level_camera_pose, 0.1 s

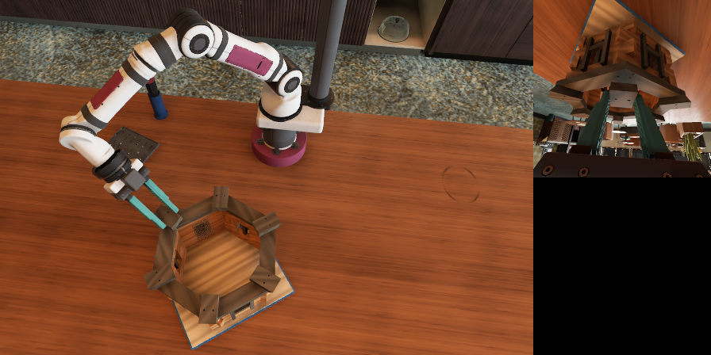R -218 734 360, 55 76 -33, 52 -1 85, 33. Camera 936, 0 85 53, 100 0 0
R446683340555576467552499585033

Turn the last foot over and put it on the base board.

R445684340555576467552500585000
